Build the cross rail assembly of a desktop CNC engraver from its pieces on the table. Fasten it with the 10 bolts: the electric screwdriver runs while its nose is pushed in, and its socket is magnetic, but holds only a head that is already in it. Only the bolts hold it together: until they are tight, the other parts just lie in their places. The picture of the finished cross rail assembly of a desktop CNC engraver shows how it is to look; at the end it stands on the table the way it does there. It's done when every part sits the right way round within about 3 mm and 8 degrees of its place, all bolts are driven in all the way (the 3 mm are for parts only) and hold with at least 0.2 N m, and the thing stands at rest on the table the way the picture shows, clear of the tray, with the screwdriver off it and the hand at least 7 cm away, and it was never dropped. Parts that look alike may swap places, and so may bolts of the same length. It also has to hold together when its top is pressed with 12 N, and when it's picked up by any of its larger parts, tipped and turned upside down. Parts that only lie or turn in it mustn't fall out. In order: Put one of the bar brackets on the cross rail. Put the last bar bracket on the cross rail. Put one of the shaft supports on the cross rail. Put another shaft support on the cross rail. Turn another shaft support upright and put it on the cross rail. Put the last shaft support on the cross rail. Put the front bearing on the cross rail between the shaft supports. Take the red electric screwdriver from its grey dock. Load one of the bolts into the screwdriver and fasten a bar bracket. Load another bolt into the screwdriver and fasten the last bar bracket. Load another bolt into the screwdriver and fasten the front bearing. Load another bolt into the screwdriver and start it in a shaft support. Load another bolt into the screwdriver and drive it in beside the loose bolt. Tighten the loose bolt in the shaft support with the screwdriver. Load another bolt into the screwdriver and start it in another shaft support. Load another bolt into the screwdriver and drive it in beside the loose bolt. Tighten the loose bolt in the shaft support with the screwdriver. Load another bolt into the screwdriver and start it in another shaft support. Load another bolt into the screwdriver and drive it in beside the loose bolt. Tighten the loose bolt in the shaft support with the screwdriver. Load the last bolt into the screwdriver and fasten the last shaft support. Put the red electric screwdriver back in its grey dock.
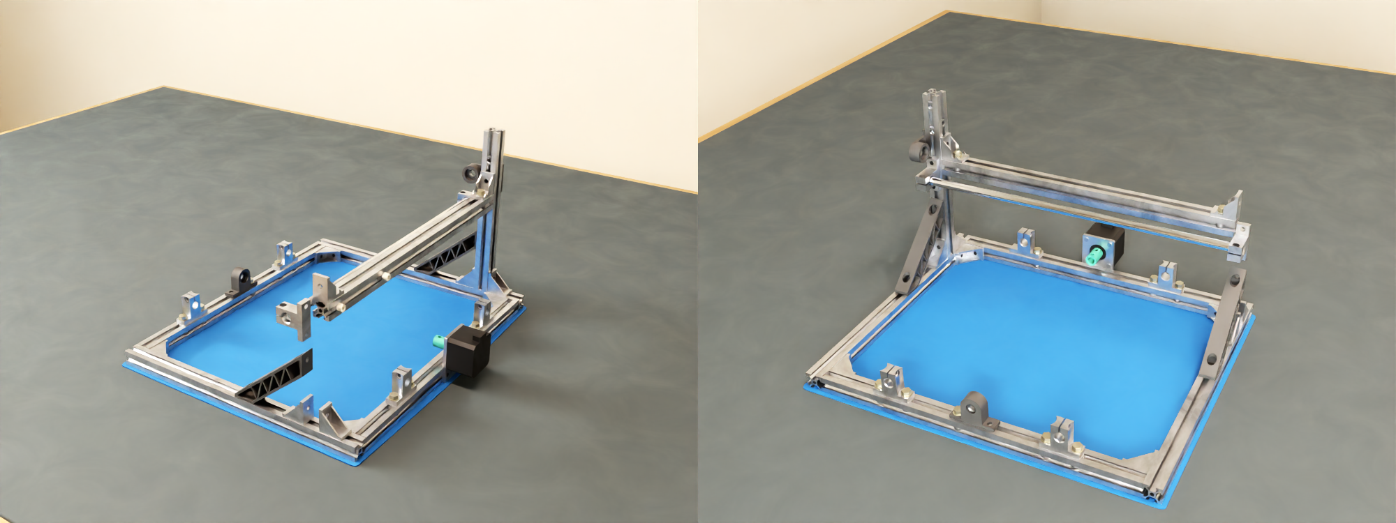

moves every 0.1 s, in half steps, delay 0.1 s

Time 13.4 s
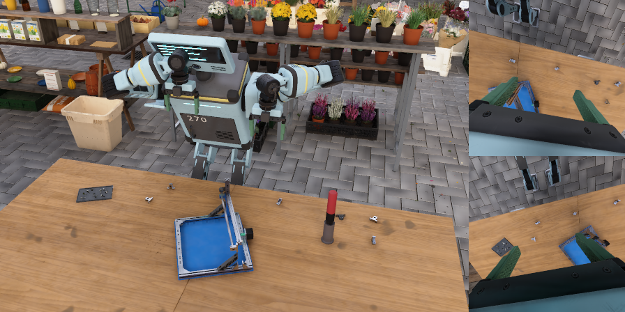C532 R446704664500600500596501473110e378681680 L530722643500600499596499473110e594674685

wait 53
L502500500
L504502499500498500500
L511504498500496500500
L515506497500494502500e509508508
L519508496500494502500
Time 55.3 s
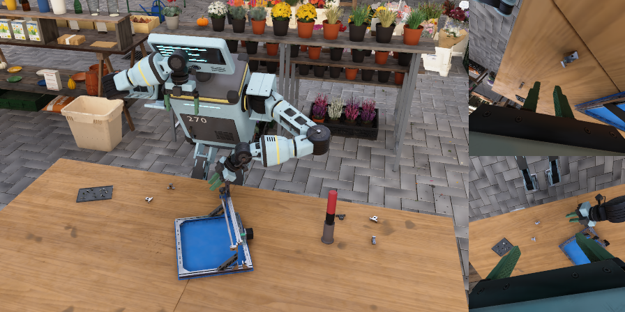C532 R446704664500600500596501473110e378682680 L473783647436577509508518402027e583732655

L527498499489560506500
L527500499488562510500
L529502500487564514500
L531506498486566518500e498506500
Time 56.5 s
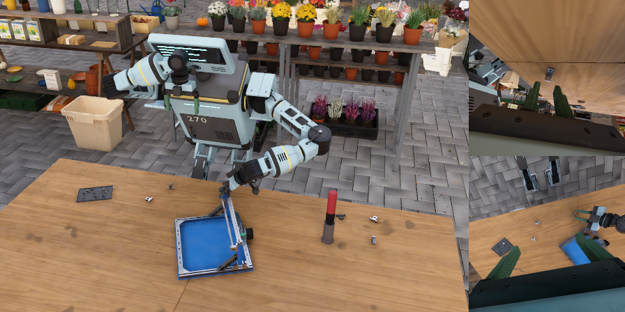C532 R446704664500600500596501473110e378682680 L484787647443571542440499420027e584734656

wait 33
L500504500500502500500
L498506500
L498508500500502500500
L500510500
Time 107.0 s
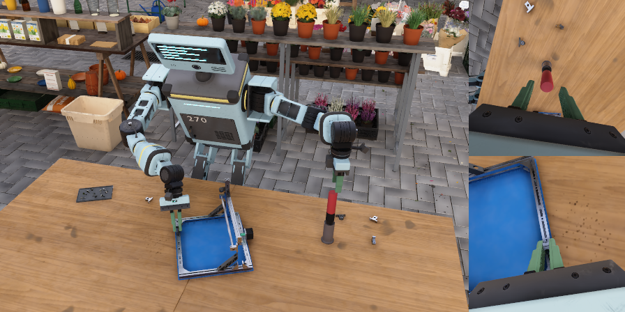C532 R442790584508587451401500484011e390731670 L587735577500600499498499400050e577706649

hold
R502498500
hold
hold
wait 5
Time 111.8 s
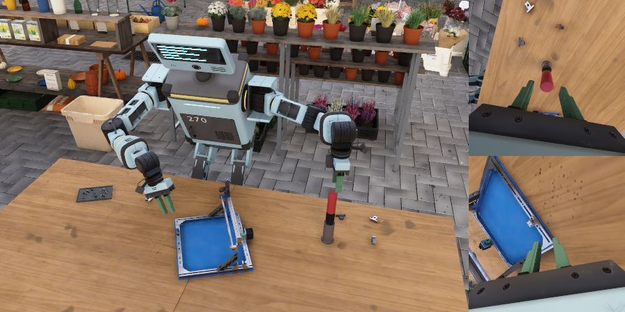C532 R432781601539589477418546535024e368735680 L587735576500600499498499400050e577706649

R474502540550536465500
R474502540553534468500
R476502540555534470504
R473502542558532473500
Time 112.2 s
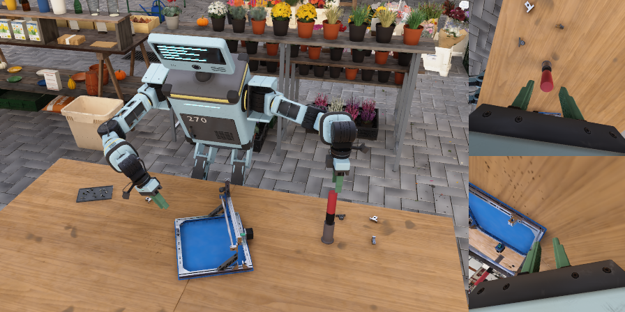C532 R426781611560580498449540576028e364739683 L587735576500600499498499400050e577706649

R473502544560530475500
R473504546561528479500
R472504548563526482500
R472504550564522486500
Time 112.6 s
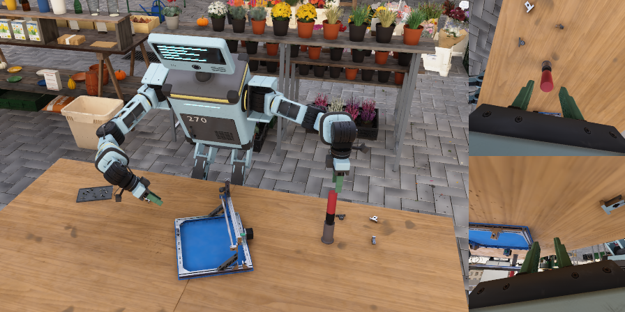C532 R421781620572568515469511595028e361742686 L587735576500600499498499400050e577706649

R472508550559518489500
R475512544546512493500
R482518531529508496500
R490516518515504497500
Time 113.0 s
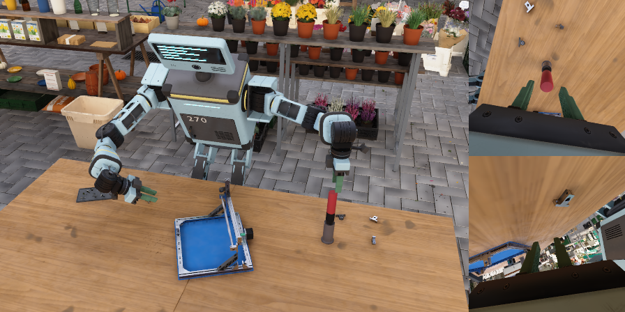C532 R415783630579553530481474595028e360746689 L587735576500600499498499400050e577706649

R496508507506500499500
hold
hold
hold
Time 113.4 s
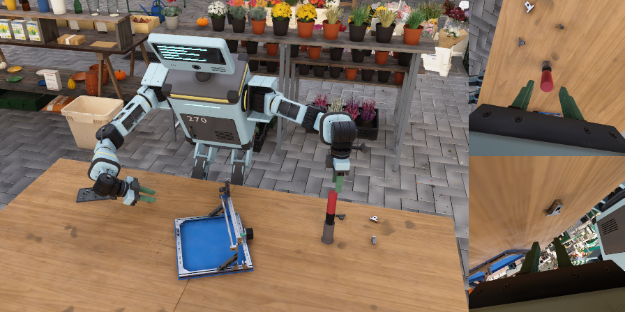C532 R414784631579552532481471594028e360746689 L587735576500600499498499400050e577706649

R500500500
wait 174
R493496505497506504500
R486492509495512507500
R480496517489524512500
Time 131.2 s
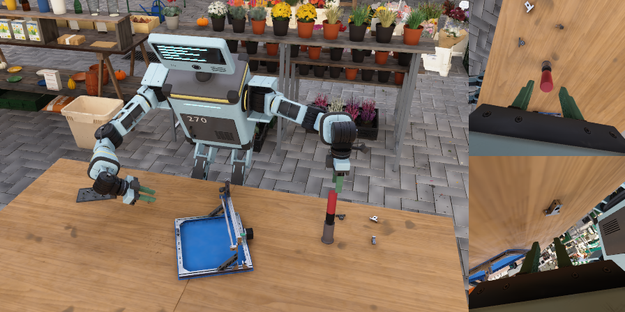C532 R412783632579556525489473596028e356746692 L587735576500600499498499400050e577706649

R480504519484536517500
R480506520482544519500
R480508520480546519500
R480512520478548516500
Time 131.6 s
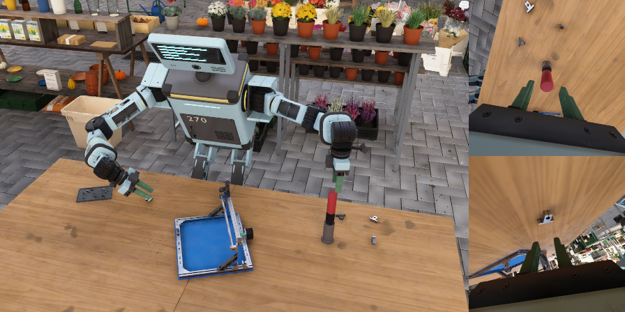C532 R409785636574567496519485597028e340745710 L587735577500600499498499400050e577706649

R480516520478548516500
R487516516484534511500e468482557
R494518511491518504500
R495514503
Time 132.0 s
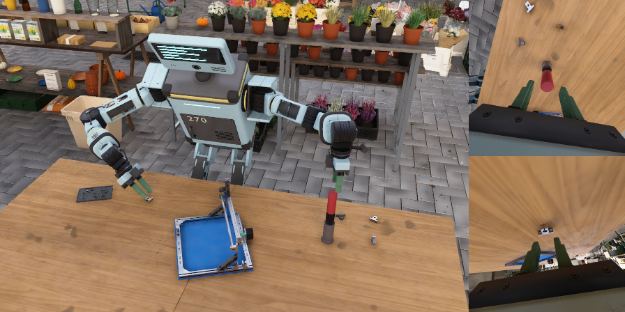C532 R406789639564571469544499590028e333742723 L587735577500600499498499400050e577706649

R498508502500502500500
hold
hold
hold
hold
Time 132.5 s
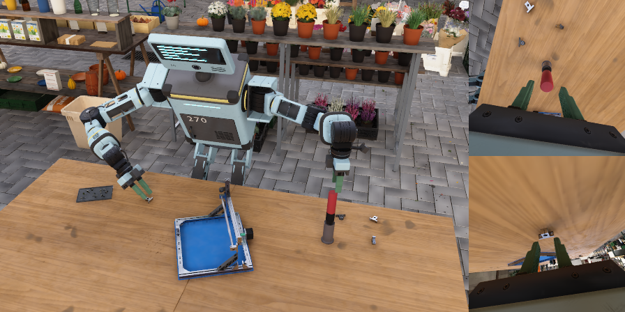C532 R405790640564571469545499590028e333742724 L587735576500600499498499400050e577706649

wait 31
R500504500
R500508500498500500500
R500510502
R498510502
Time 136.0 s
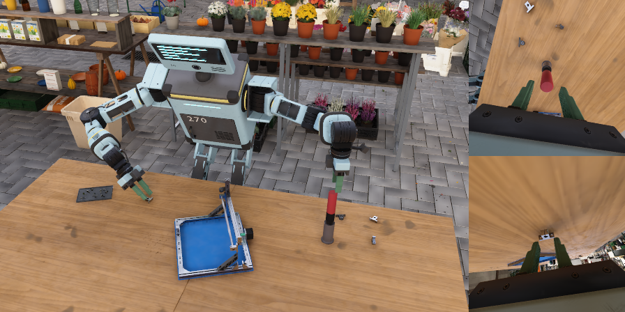C532 R405791640564570468545500590028e333743724 L587735576500600499498499400050e577706649

R498510502
R500510500
R500510498
R500510498
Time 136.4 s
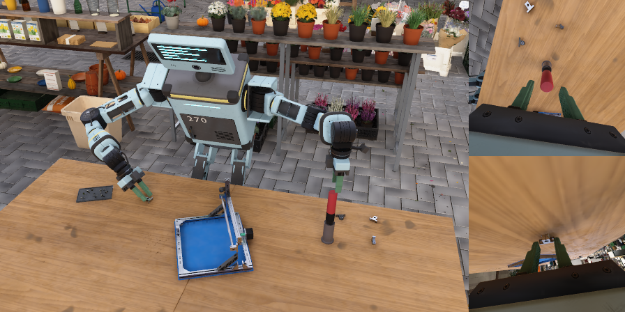C532 R405794640564570468545500590028e333743724 L587735576500600499498499400050e577706649

R500510500
R500510502
R500508502
R500500500
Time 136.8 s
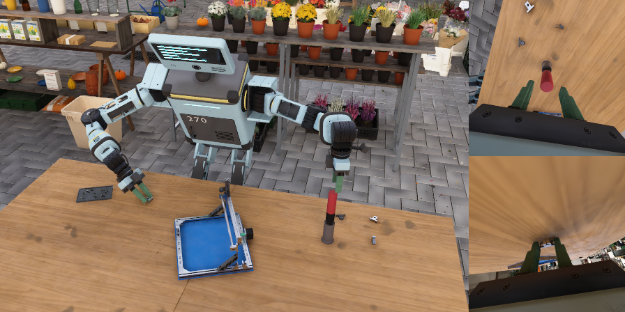C532 R405795640564570468545500590028e334744724 L587735577500600499498499400050e577706649

hold
hold
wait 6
R500498500500500500472
hold
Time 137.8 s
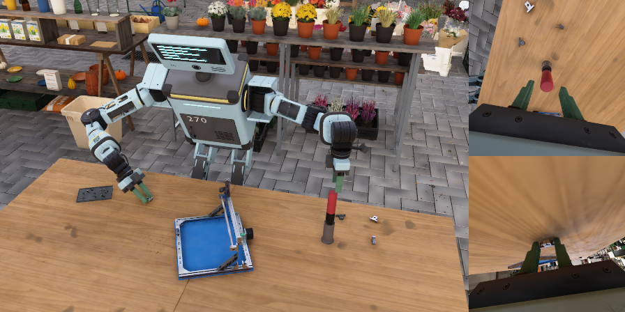C532 R405795640564570468545500590020e334744724 L587735576500600499498499400050e577706649

hold
hold
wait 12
R498494500 L500492500
R496474499498496502500 L500472498
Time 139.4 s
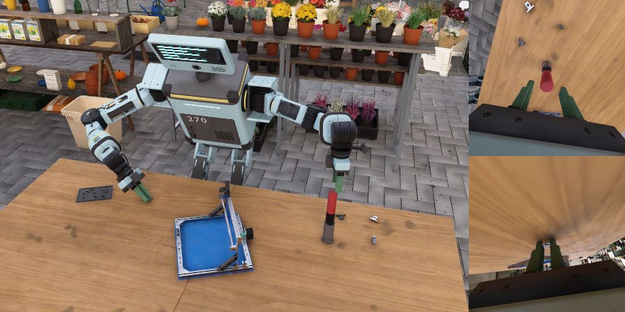C532 R405794640564570468545500590013e333744724 L587735576500600499498499400050e577706649

R494458497493488505500 L500458498
R491460494479470512500 L500470500
R489472492466452518500
R490480490461444521500
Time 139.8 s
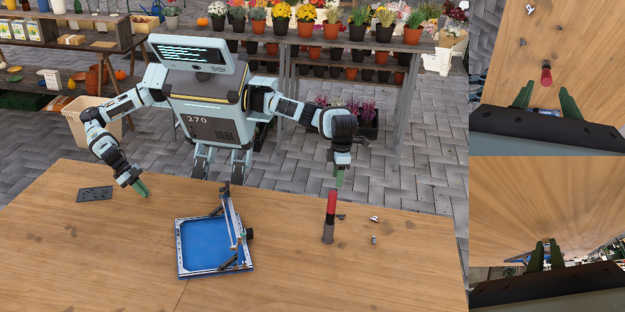C532 R403787639564571471530512595013e333742723 L587729576500600499498499400050e574702647

R488482489459442521500
R485486491460442519500
R486490489460444517500
R486494487460444517500
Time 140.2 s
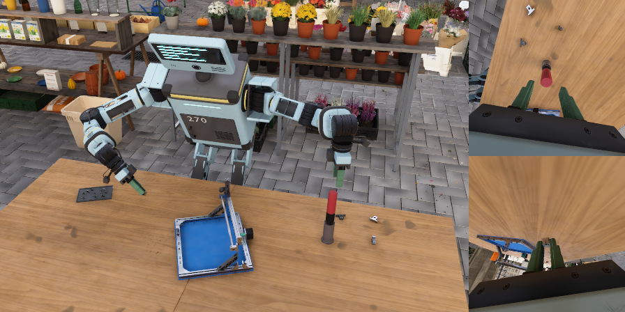C532 R400783637566572477485542589013e334742720 L587729576500600499498499400050e574702647

R484496487458442514500
R484496489458442514500
R486496489459442512500
R486498487457442512500
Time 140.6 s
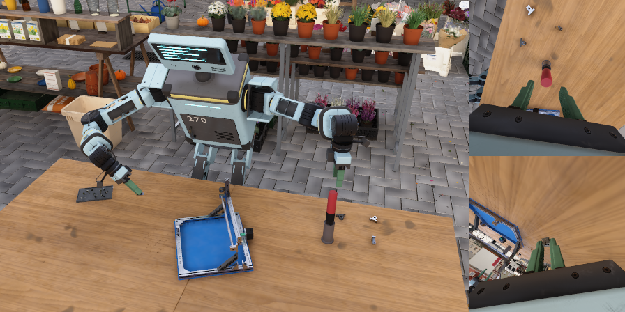C532 R397782634567572484447562558013e337743716 L587729576500600499498499400050e574702647

R484498487457442510500
R484498489457444510500
R484498489458444508500
R486500487458442506500
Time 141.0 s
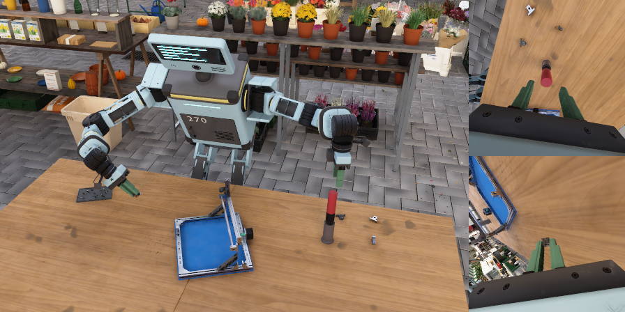C532 R394782631568572490428569509013e339744712 L587729576500600499498499400050e574702647

R484500487458442506500
R484500487456442506500
R484500487456442504500
R485500485457442502500
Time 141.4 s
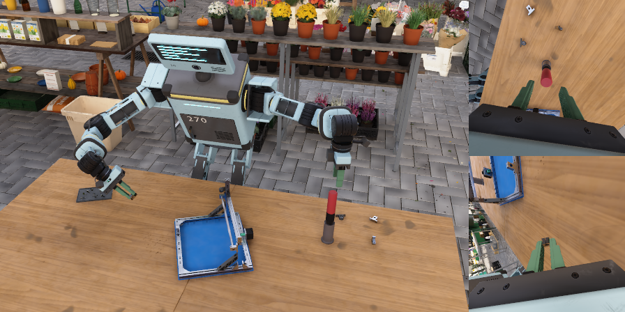C532 R390782628569572497436559451013e343745706 L587729576500600499498499400050e574702647

R485500483457442502500
R485500483455442499500
R485500483455442499500
R483500482456444497500
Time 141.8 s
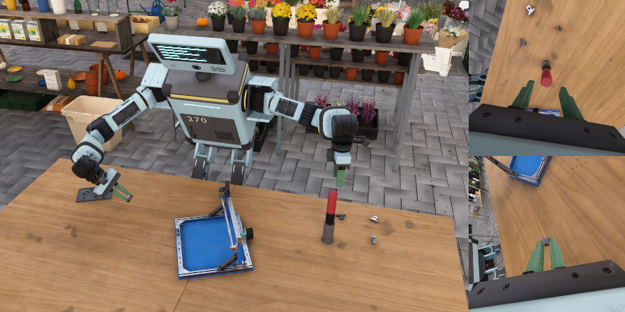C532 R387782624570572504467537413013e348744699 L587729576500600499498499400050e574702647

R481500482458444496500
R481500482460446496500
R483500482464454497500
R484502487472464497500
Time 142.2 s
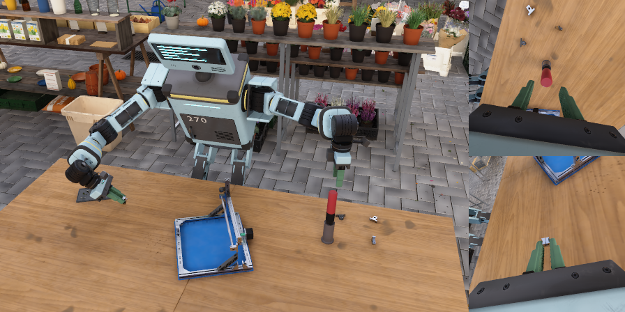C532 R383781621570571509501512401013e354741692 L587729576500600499498499400050e574702647

R489502492482476497500
R495500495490488498500
hold
hold
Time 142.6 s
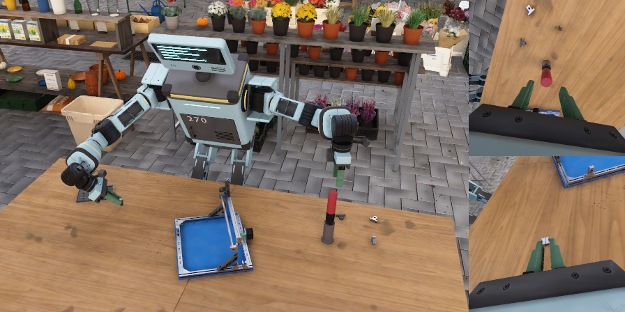C532 R382782619570570512516500401013e357740689 L587729576500600499498499400050e574702647

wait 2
B501501500
B503504500
B505508500
B507512500
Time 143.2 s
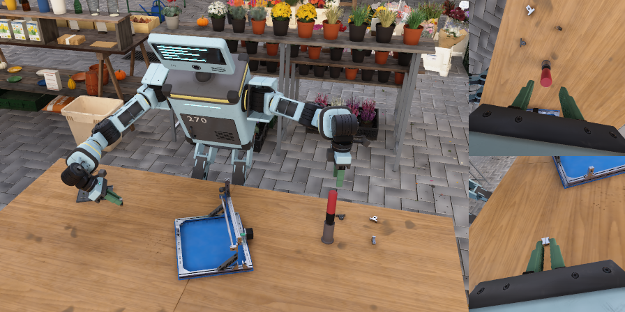C532 R382781618570570511516500401013e358740687 L587729575500600499498499400050e575702646

B509516500
B512520500
B514523500
B516525500
